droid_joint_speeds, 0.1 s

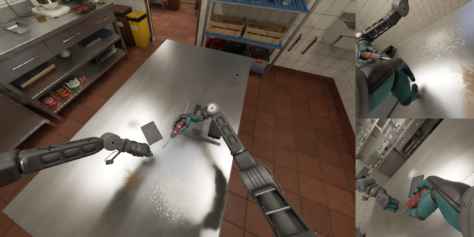R joints 39 13 -32 64 91 -83 16, 521 5 881, -74 61 -29, 67 64 -37, 27, tips 15 24 124, 23 65 125, 6 67 125, -10 44 56. L joints 88 60 -124 111 117 -32 -66, 400 186 790, 0 -2 -100, 0 100 -2, 2, tips 17 -35 107, 18 -59 108, 7 -43 74, -10 -40 66. Torso joints 326. Base. Head 0 58. Camera 228 0 1476, 52 0 -85, 0 -100 0

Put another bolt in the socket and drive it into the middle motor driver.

[0.02, 0.04, 0.02, 0.17, 0.01, -0.04, 0.17, 0.88, 0.000, 0.000, 0.000, 0.000, 0.000, 0.000, 0.000, 0.000, 0.000, 0.000, 0.000, 0.000, 0.29, 0.08, -0.21, 0.26, -0.80, 0.34, 1.33, 0.99, 0.000, 0.000, 0.000, 0.000, 0.000, 0.000, 0.000, 0.000, 0.000, 0.000, 0.000, 0.000, -0.065, 0.000, 0.000, 0.00, 0.00, 0.00]
